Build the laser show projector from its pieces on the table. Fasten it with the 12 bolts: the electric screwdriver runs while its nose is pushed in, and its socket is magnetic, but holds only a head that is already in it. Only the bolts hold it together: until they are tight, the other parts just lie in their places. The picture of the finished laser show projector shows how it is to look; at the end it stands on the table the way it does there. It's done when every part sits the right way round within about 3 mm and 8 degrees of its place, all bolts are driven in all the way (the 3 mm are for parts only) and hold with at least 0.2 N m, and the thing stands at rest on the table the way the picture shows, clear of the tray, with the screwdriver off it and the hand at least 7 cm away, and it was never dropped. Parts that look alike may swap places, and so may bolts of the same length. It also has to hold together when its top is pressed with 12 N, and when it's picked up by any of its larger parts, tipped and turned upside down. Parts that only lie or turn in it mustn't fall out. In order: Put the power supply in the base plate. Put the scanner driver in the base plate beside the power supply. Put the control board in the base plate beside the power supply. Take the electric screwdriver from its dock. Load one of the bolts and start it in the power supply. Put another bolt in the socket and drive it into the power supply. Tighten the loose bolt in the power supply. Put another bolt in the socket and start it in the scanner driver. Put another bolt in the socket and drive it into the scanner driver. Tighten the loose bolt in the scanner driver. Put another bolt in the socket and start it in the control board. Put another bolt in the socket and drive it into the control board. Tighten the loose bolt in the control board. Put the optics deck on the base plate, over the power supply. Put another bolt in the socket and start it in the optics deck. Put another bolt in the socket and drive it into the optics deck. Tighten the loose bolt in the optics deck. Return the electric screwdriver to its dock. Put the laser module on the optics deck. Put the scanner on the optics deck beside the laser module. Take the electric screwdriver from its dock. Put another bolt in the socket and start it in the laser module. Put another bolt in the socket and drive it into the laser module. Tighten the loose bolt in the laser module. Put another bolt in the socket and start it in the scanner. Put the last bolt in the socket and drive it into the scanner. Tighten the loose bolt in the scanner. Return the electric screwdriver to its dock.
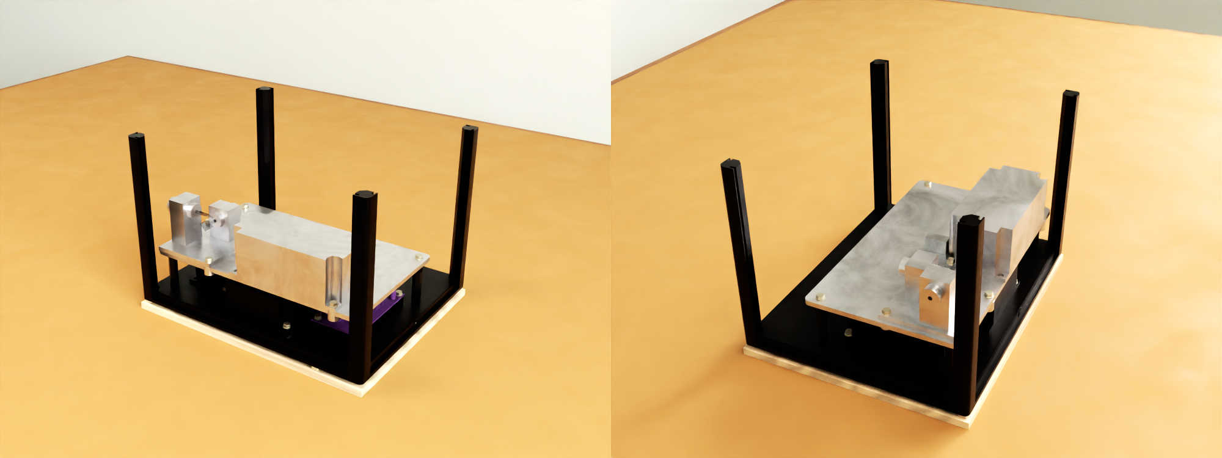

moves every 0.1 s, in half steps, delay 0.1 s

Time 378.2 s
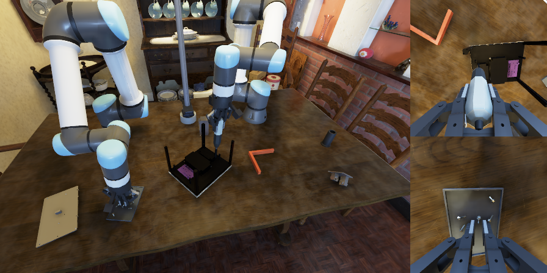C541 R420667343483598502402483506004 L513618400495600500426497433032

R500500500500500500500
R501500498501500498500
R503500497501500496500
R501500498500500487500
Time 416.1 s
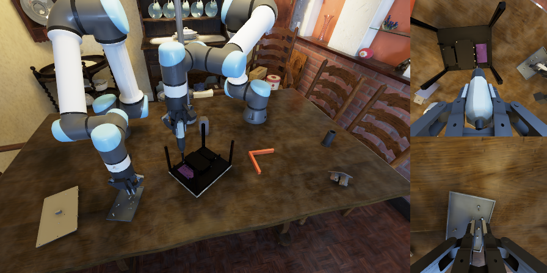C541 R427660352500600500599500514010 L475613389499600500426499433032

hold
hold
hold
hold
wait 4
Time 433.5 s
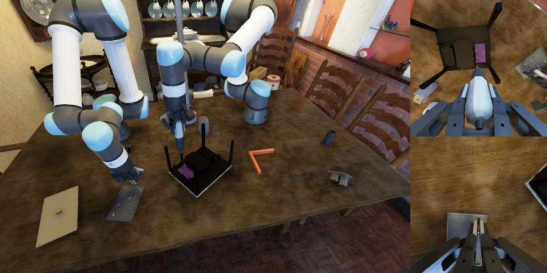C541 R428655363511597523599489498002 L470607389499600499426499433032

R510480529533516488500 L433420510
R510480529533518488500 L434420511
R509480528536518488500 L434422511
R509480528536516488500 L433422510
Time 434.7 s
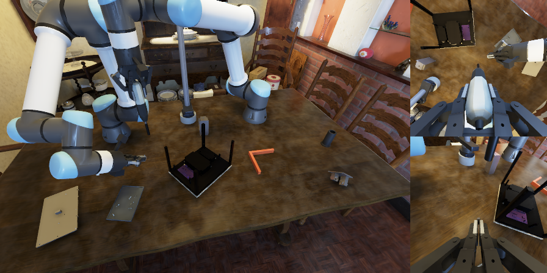C541 R435642380549556567586482452002 L441579394499600500426499433032

R510480526533516488500 L501498498
R510478526533518488500
R510478526533516488500 L500498500
R508478525533516488500
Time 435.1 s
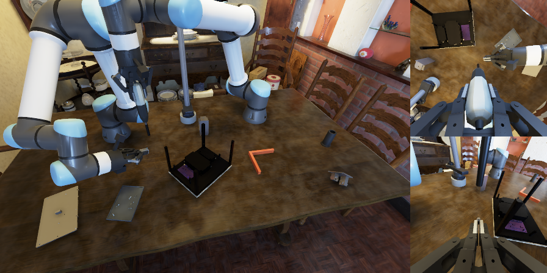C541 R437637386561535571578488438002 L441579394499600500426499433032

R508480525533516488500
R508480525530516488500
R506486518523512490500
R504490514518508494500
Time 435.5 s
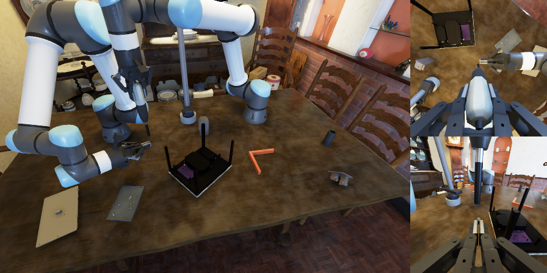C541 R439633391572514568569497428002 L441579394499600500426499433032

R502494507511504496500
hold
hold
hold
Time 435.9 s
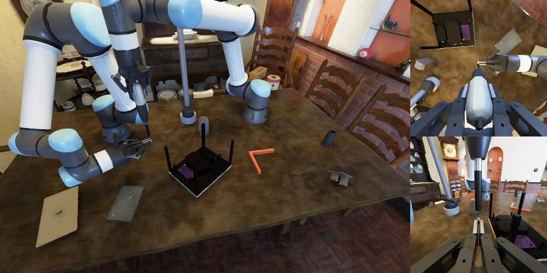C541 R439632393574507567567501426002 L441579394499600500426499433032

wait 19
L500498500
L500502500
L500506500
L501508498
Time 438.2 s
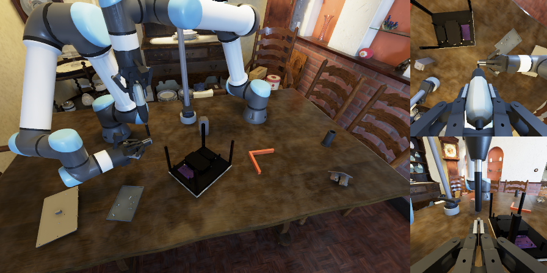C541 R439632393574507567567500426002 L441580394499600500426499433032

L501506498
R500498500 L500504500
L500504500
L500504500
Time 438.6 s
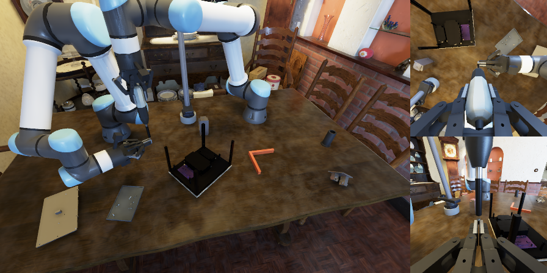C541 R439632393574507567567500426002 L441582394499600500426499433032

L500502500
L500502500
L500504500
L500506500
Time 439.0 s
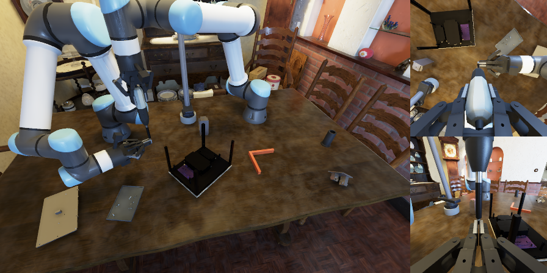C541 R439632393574507567567500426002 L441583394499600500426499433032

L500506500
L500510500
L500512500
L500510500
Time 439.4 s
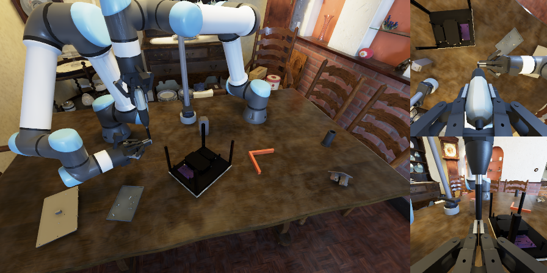C541 R439632393574508567567500426002 L441584394499600499426499433032

L500506500
L500498500
L500496500
L500498500
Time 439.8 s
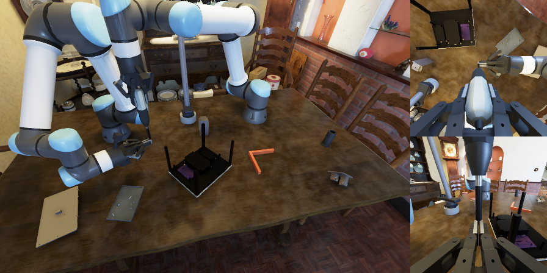C541 R439632393574508567567500426002 L441584394499600500426499433032

hold
hold
hold
hold
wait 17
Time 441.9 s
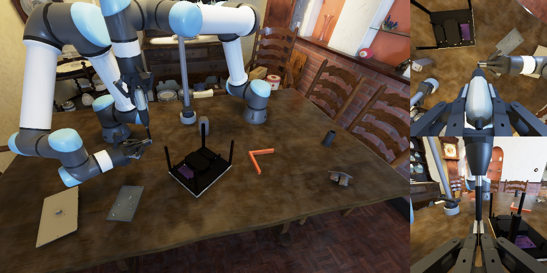C541 R439632393574508567567500426002 L441584394499600500426499433032

hold
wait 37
R500500500500500500514
R500500500500500500507
hold
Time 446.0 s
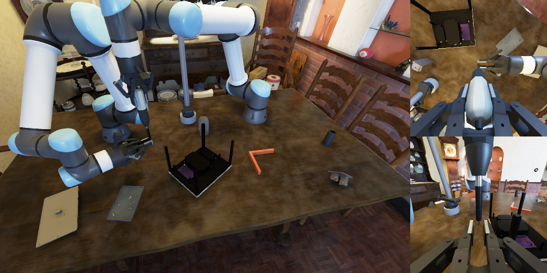C541 R439632393574508567567501426016 L441584394499600500426499433032

hold
R498500499 L500494500
R491502492 L501488498
R478502482499500502500 L504480498
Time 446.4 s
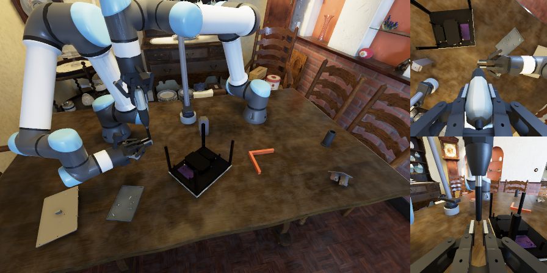C541 R438632392574508567567500426013 L441583394499600500426499433032

R464504468496500505500 L515470491
R450508457492502509511 L531464481
R442514451489504517500 L551470469
R438518450484504523500 L568480460
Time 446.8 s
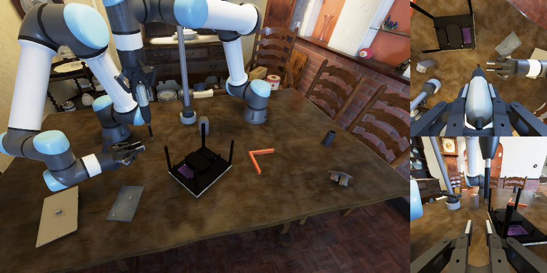C541 R428634383574516565566501425024 L448577390499600500426499433032

R438520453480504528500 L580488454
R440520454479506529500 L580496454
R438520453479506532500 L576508456
R438522453478506534500 L567526461
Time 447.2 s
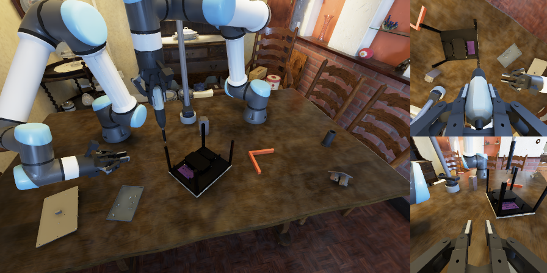C541 R415638373571540558562504422024 L465577380499600500426499433032

R438522453478504531500 L553550469
R439522451478504531500 L544570474
R439522451478506531500 L536582480
R438522453477506532500 L534586484
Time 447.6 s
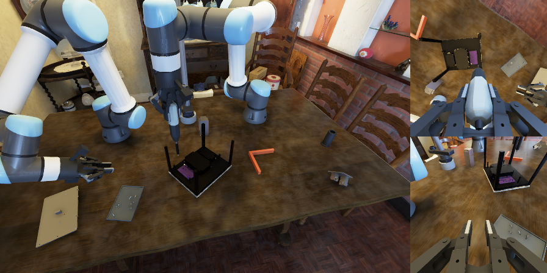C541 R401643363561563547558505419024 L475591374499600500426499433032

R438522453477506532500 L529584483
R438522453477506532500 L525578482
R438520453479506532500 L518564487
R436520451479506532500 L513550493
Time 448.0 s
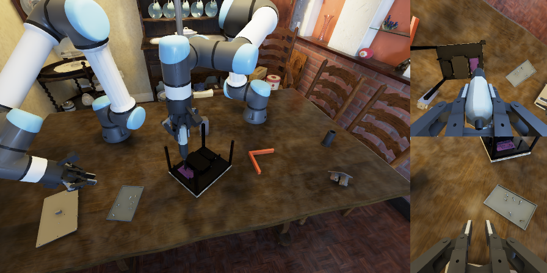C541 R388648353546582534553505415024 L481609371499600500426499433032

R435520450477506532500 L505530497
R438520453477506532500 L500512500
R436520451477506532500
R438520453478506531500 L500498500
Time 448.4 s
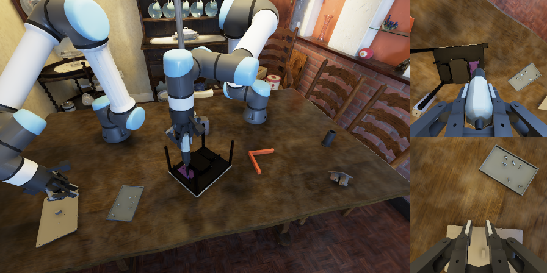C541 R374652342527595518549503413024 L482613370499600500426499433032

R441520455478504531500
R446516459480504528500
R460512470485504522500
R474508482490502515500
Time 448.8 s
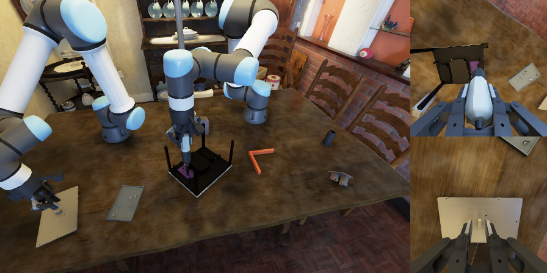C541 R362656334510599505545500411024 L482613370499600499426499433032

R486504492494502508500
hold
hold
hold
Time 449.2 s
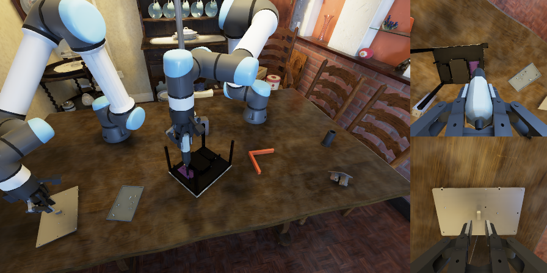C541 R360656332506600502545499410024 L482613370499600500426499433032

hold
hold
hold
hold
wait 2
